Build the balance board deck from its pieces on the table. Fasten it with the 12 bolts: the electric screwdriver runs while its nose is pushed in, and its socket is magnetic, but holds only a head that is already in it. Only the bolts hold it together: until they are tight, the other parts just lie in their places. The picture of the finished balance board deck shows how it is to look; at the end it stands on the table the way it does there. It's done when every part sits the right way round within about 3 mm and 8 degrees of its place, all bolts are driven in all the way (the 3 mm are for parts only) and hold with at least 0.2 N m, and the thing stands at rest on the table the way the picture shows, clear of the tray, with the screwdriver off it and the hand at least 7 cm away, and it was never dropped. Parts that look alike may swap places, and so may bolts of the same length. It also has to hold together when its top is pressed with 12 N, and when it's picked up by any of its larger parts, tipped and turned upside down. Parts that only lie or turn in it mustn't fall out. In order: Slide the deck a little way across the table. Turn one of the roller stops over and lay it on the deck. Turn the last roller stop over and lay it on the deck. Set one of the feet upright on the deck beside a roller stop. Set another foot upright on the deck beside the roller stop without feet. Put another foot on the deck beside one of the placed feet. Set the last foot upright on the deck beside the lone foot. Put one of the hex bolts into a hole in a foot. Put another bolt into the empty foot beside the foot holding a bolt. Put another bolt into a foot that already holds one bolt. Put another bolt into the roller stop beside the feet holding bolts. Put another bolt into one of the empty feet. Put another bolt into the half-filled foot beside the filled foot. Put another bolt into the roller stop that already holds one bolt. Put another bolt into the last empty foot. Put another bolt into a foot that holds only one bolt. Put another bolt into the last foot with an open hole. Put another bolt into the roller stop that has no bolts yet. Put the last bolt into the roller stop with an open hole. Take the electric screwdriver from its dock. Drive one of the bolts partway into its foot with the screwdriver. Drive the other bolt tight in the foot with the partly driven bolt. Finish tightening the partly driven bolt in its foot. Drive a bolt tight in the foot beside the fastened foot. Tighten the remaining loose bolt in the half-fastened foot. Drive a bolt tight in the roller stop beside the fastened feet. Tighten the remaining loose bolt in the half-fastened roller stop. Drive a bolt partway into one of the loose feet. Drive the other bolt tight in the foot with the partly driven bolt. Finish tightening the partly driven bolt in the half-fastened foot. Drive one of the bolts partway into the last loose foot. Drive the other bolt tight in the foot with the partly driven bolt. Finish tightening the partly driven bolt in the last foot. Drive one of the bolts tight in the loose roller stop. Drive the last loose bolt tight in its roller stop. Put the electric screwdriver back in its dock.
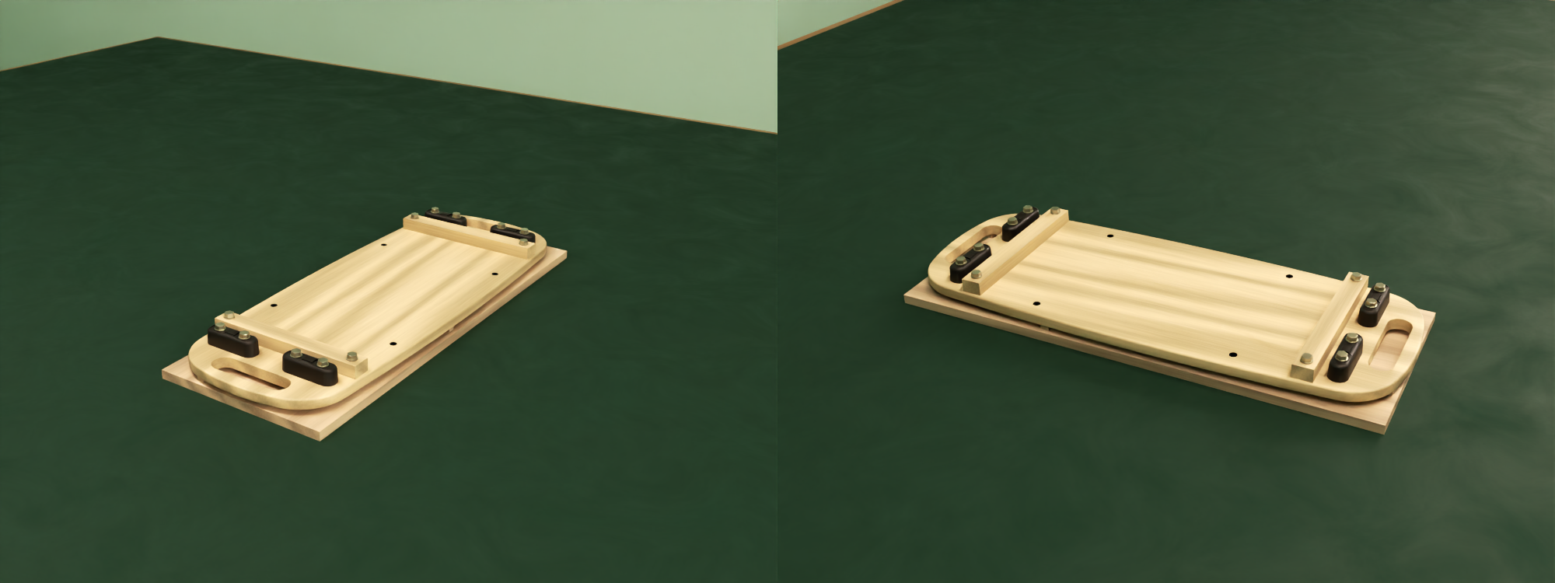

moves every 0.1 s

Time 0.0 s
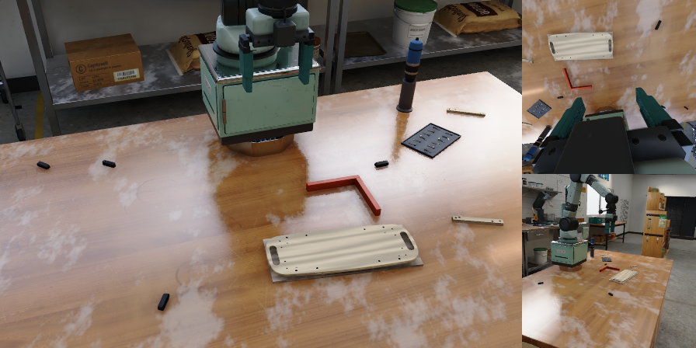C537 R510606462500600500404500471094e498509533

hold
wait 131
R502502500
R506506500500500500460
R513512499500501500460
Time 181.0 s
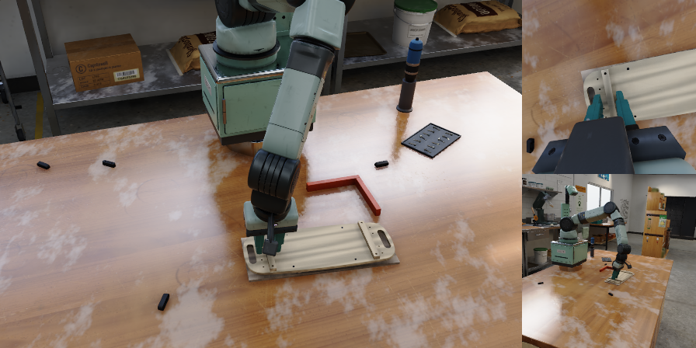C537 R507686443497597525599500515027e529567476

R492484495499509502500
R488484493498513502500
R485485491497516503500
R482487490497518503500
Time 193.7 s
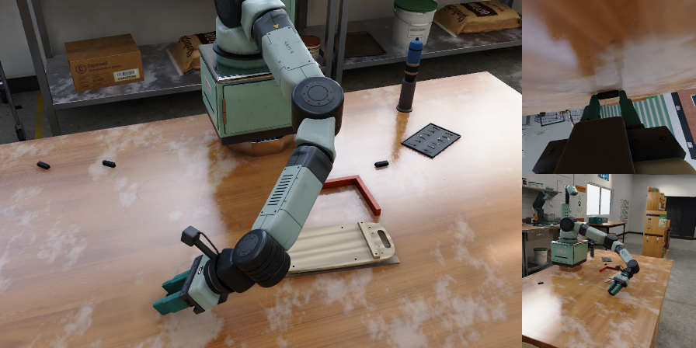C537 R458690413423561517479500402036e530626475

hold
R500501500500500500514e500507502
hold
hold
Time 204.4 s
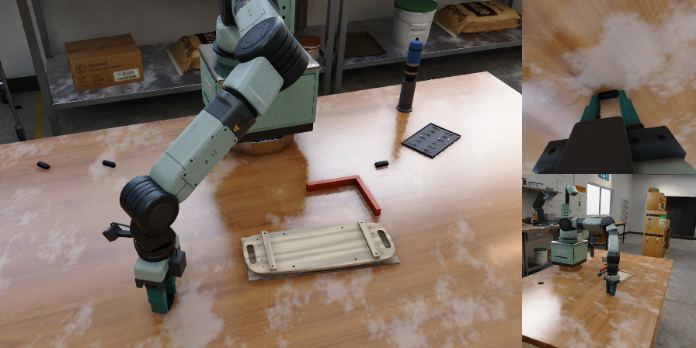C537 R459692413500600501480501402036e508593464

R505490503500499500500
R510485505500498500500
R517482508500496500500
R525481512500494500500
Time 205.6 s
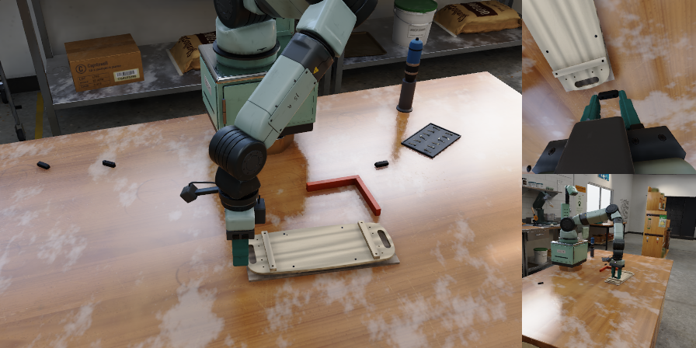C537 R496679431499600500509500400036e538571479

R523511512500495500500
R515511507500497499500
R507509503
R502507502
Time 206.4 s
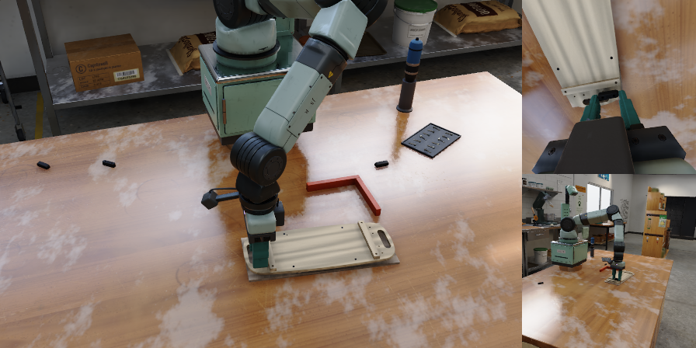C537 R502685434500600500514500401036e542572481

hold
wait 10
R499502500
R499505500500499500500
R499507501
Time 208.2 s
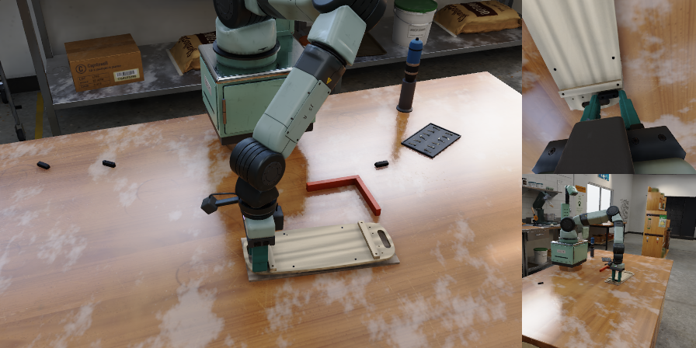C537 R502688435500600500515500401036e541574480

hold
hold
hold
R501500499
R502500499
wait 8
R499501500
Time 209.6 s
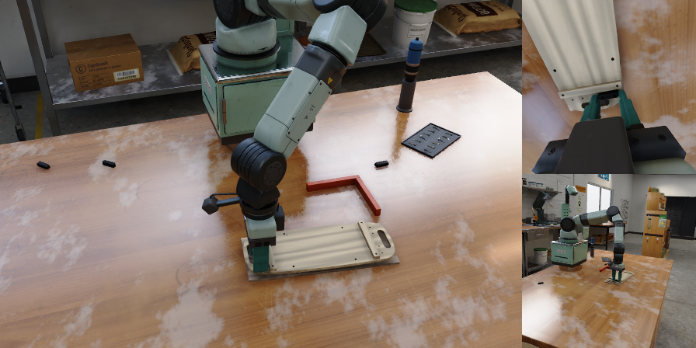C537 R503688435500600500515500401036e542574480

hold
R500500500
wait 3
R500499500
hold
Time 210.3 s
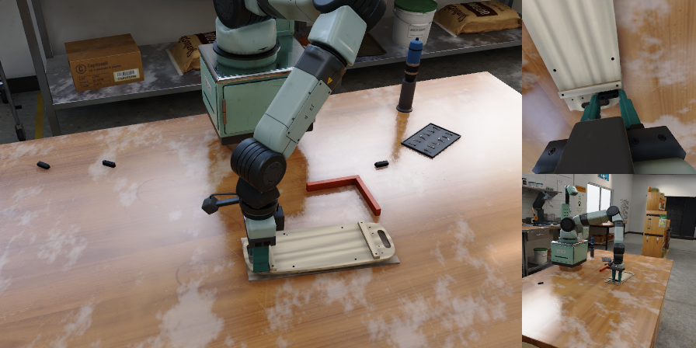C537 R502688435500600500515500401036e541574480

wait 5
R500501500
hold
R500502500
hold
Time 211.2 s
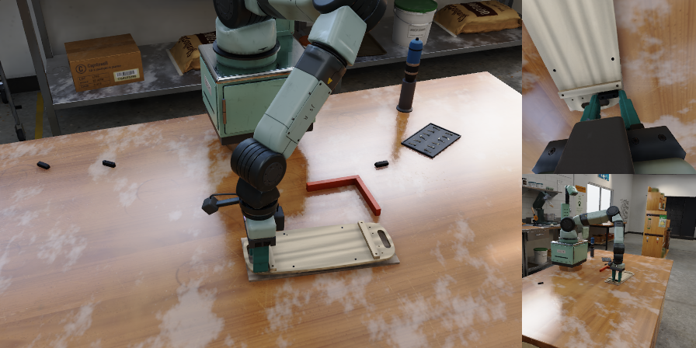C537 R502688435500600500515500401036e541574480

hold
R500501500
hold
R500502500
hold
R500501500
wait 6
Re494495498
hold
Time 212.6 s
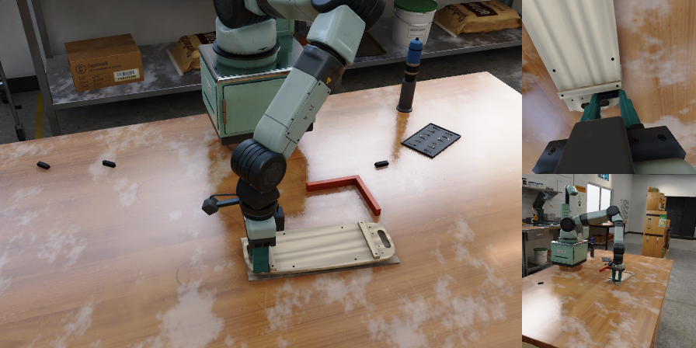C537 R502688435500600500515500401036e541574480

hold
hold
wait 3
R500501500500500501514
R500501500500500501507
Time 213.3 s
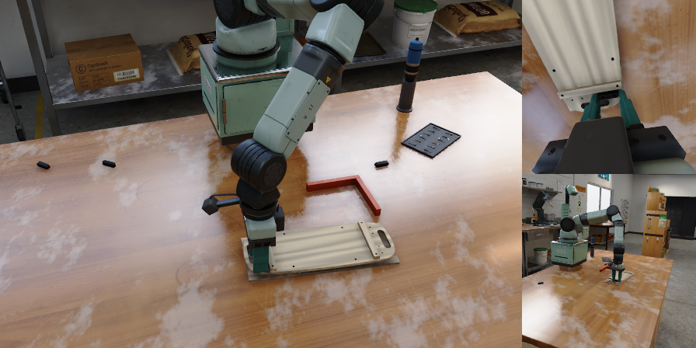C537 R502688435500600500515500401036e540573479

hold
hold
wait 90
R500498500
R500496501
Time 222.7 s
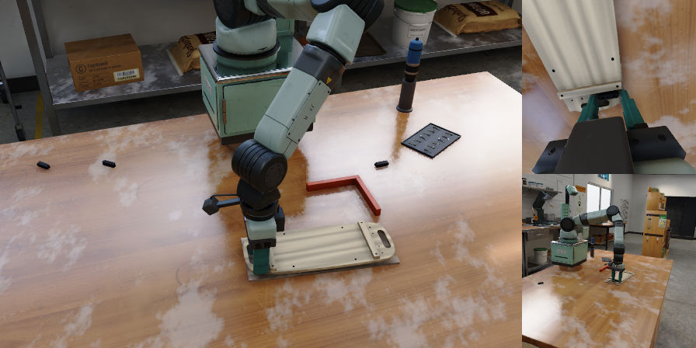C537 R502688435499600500515500401043e540573480

R502493502499500499500
R505489504498501498500
R512486507496502497507
R520483510493503496500
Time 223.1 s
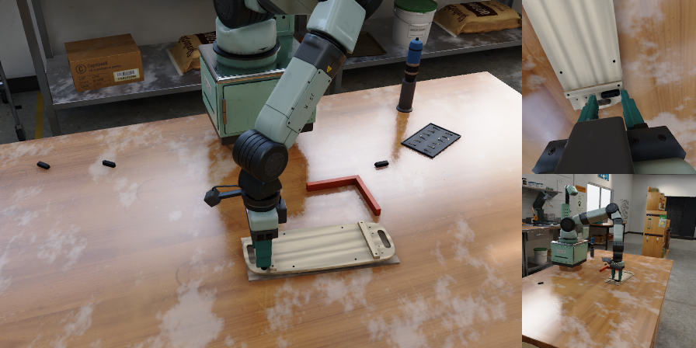C537 R505684436502600497514497401043e541568482

R527482513490505494500
R534481516487507493500
R538483519486509492500e506466526
R540486523487510492500
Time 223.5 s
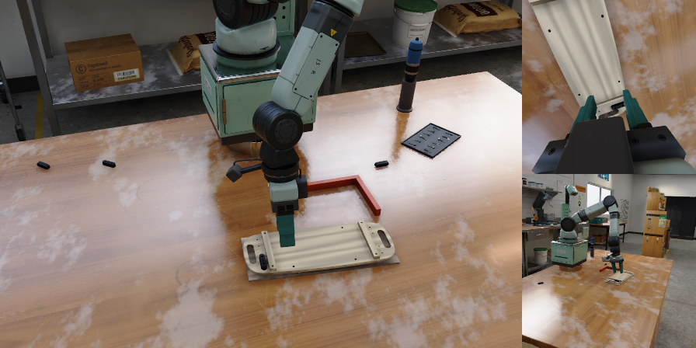C537 R518677442510597480504479402050e542554491

R540488525487511492500
R539490524488513493500e536495539
R537491523489514494500
R536492524490516494500
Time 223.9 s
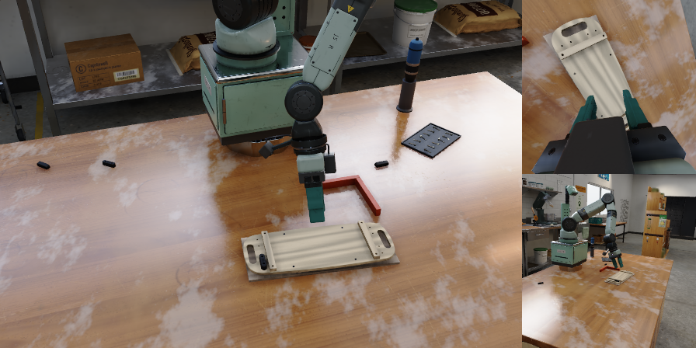C537 R532673451514592463487465407050e555550506

R534493526492517494500
R535495530495518495500
R534496532497519496500
R531497532499519496500
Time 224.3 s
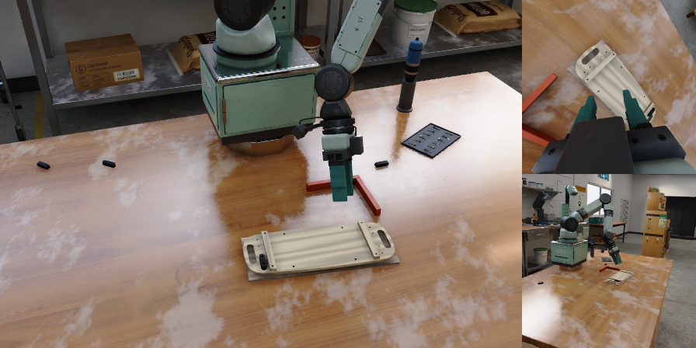C537 R548670463508587451460458419050e566549526

R529499534502519496500
R527501535505518497500
R528503538507517497500
R528505538508517497500
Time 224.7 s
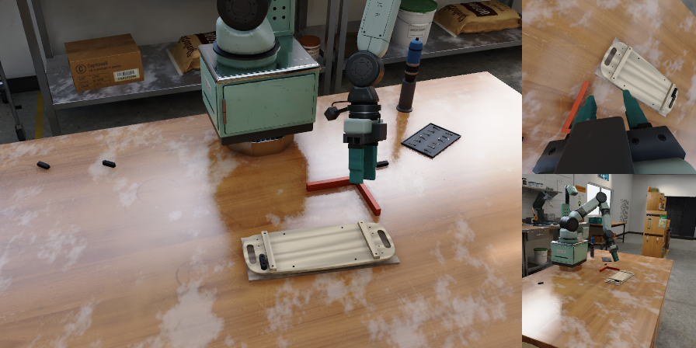C537 R560670478500589454438464430050e568545541

R524506538510516498500
R523507541511515498500
R520508541512514497500
R519509541513514496500
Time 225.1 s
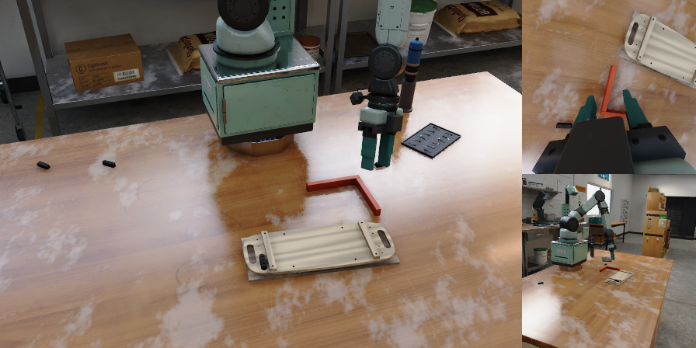C537 R569673495494595468423476442050e566542544

R518510540514513496500
R518512541515512496500
R516515539514511496500
R514517535513510496500
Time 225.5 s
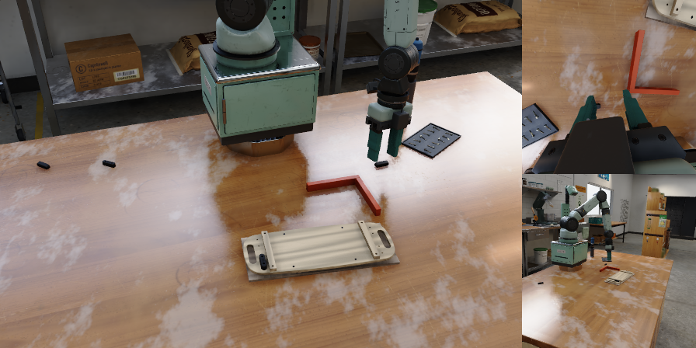C537 R577678511496599488412491453050e564542537

R511517528511508496500
R508514519508506497500
R505510511505503498500
R503507505
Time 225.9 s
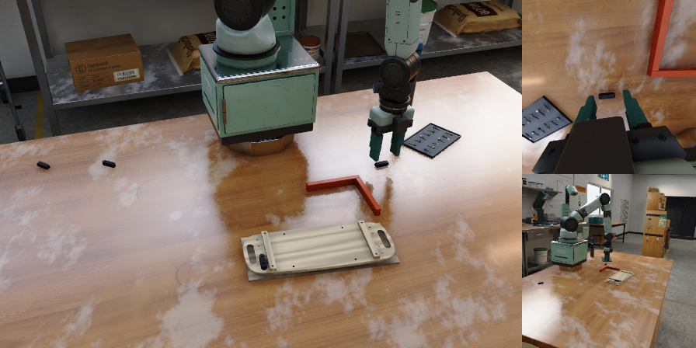C537 R580684520499600500408499461050e565546529

R501504502
hold
hold
hold
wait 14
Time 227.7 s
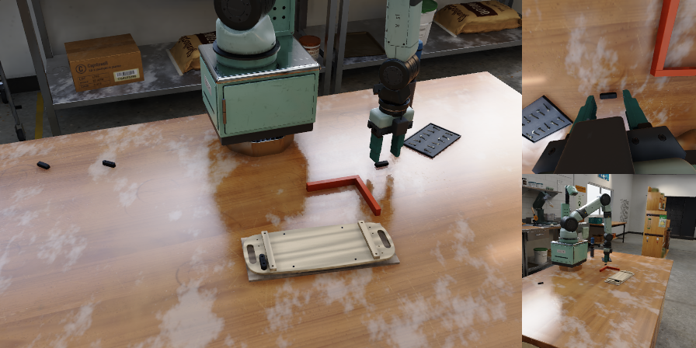C537 R580685521500600500408500461050e565546528

R500501500501501500500
R501503500502502501500
R501506500503504501500
R501509501503505501500
